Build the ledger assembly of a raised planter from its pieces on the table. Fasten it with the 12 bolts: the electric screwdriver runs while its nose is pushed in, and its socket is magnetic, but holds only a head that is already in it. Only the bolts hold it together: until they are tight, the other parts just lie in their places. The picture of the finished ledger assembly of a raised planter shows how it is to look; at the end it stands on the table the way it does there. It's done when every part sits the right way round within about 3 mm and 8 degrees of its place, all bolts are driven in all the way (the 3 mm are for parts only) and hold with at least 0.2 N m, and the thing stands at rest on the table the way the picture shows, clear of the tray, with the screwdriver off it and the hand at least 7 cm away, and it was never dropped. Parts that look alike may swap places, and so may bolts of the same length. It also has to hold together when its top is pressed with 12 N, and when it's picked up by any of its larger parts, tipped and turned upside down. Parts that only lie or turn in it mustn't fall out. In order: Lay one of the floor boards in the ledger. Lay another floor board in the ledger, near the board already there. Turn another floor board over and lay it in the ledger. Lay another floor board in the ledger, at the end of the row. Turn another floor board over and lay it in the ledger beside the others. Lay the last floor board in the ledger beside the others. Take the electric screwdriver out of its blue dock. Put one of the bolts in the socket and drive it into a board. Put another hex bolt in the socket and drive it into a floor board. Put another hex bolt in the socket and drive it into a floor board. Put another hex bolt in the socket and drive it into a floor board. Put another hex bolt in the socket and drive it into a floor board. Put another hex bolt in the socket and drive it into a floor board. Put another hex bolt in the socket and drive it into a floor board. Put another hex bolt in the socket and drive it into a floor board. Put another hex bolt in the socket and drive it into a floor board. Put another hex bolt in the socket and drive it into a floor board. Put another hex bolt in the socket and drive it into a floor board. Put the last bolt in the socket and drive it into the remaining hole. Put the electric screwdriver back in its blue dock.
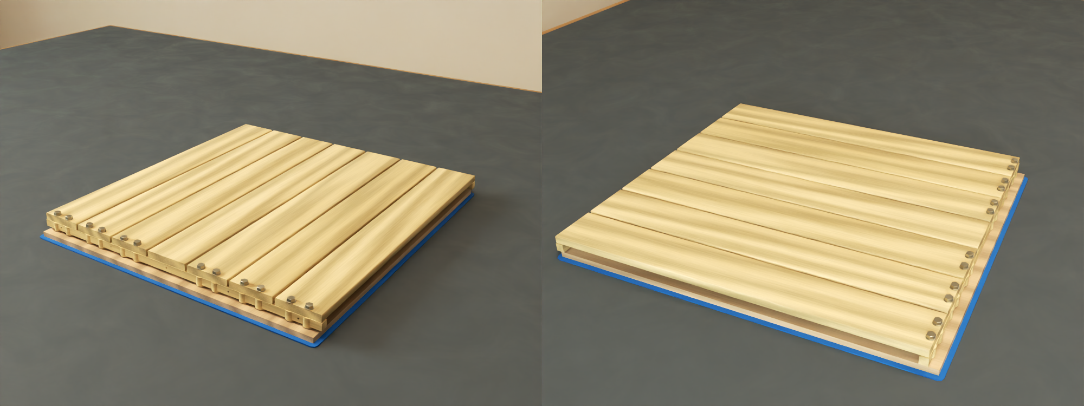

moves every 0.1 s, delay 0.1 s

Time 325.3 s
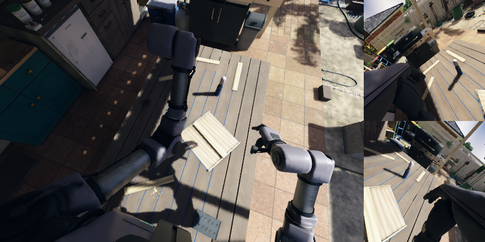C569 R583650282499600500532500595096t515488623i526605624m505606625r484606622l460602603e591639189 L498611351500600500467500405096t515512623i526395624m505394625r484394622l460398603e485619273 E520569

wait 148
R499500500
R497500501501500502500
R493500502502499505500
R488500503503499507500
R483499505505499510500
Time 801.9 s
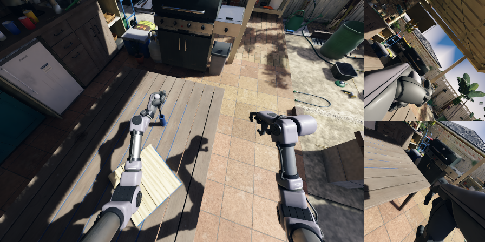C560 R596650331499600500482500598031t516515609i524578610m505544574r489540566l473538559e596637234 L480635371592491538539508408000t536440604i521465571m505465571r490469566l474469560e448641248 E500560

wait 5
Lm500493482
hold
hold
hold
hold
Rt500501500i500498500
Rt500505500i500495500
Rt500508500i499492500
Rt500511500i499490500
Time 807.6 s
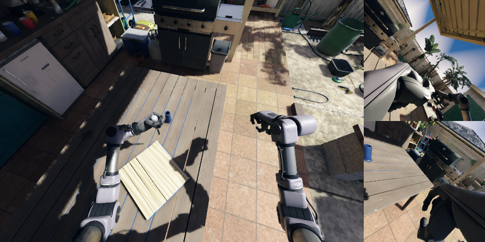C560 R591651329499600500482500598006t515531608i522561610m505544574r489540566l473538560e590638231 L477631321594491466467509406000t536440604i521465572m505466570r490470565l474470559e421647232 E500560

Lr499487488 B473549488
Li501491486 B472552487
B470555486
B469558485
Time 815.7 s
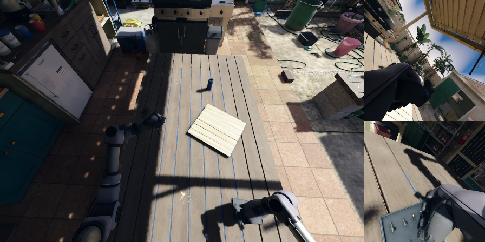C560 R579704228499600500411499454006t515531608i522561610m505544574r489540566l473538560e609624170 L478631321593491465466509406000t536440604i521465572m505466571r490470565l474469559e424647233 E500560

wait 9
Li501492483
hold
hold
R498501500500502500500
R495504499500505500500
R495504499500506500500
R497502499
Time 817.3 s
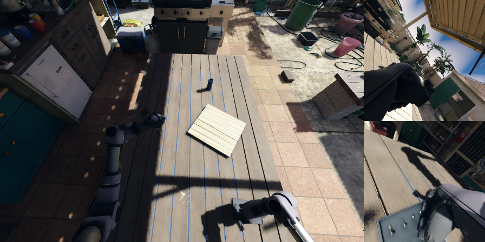C560 R578705227499600500409499458006t515531608i522561610m505544574r489540566l473538560e608624169 L478631321593491465466509406000t536440605i521465571m505466571r490470565l474469559e424647233 E500560

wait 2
Li501491484
hold
R500502501
R500504501
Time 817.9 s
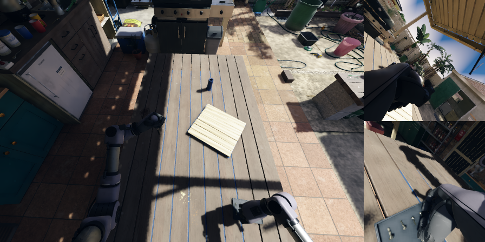C560 R578706227499600500409499459006t515531608i522561610m505544574r489540566l473538560e608624168 L478631321593491465466509406000t536440605i521465571m505466571r490470565l474469559e424647233 E500560

R499505501
R499505501
R499504500
R499504500
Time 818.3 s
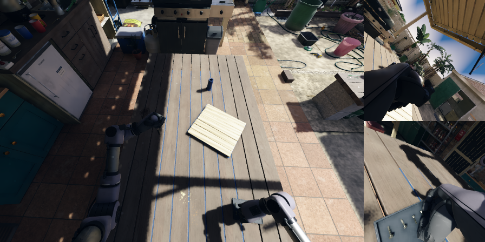C560 R577708228499600500409499459006t515531608i522561609m505544574r489540566l473538560e605627168 L478631321593491465466509406000t536440605i521465571m505466571r490470565l474469559e424647233 E500560

R500500500
Rt500500501
hold
hold
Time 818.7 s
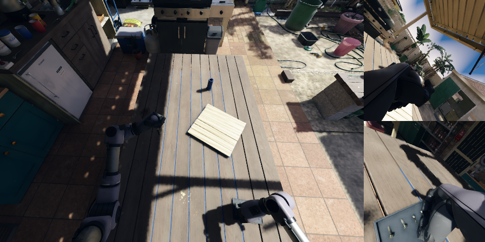C560 R577708228499600500409499459006t515531608i522561610m505544574r489540566l473538560e605627168 L478631321593491465466509406000t536440605i521465571m505466571r490470565l474469559e424647233 E500560

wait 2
Rt500502500i500498500
hold
R500501500t501504498i500496498m500500498r500500498l500500499
Rt501506498i500495497m500500497r500500497l500500497
R500501500
R500501501i500497499m500500497r500500497
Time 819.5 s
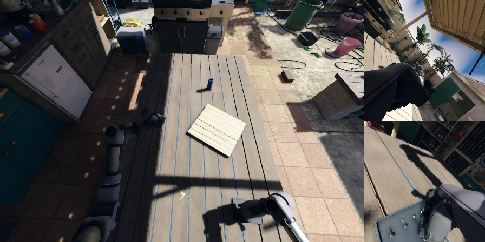C560 R578708228499600500409499459000t516537606i522556607m505544572r489540563l473538557e605627168 L478631321593491465466509406000t536440605i521465571m505466571r490470565l474469559e424647233 E500560

R500501501t500501500i500499501m500500497r500500497l500500498
R500501500t500502500i500498500m500500497l500500498
R500502500t500502500i500498500m500500497r500500497l500500498
Rt500503500i500497500m500500497l500500498 Lr499487490
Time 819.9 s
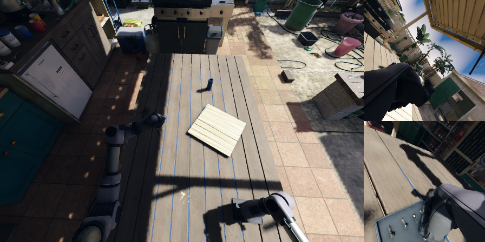C560 R578708228499600500409499459000t516540606i521553607m505544568r489540560l473538555e604627168 L478631321593491465466509406000t536440605i521465571m505466571r490470565l474469559e424647233 E500560

Rm500500497r500501497l500501498
Rm500500497l500501498
Rt500503499i500497499m500500497r500501498l500501498
Rr500501498l500501498
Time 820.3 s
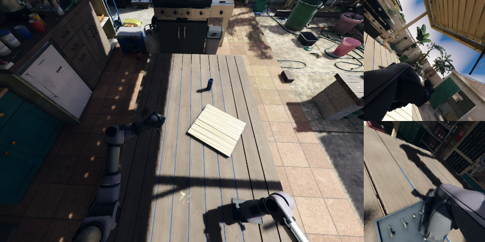C560 R578708228499600500409499459000t516540606i521553608m505544565r488541557l473538553e604627168 L478631321593491465466509406000t536440605i521465571m505466571r490470565l474469559e424647233 E500560

Rm500501498 Lr499487489
R499501500r500501499l500501499
Rr500501500
hold
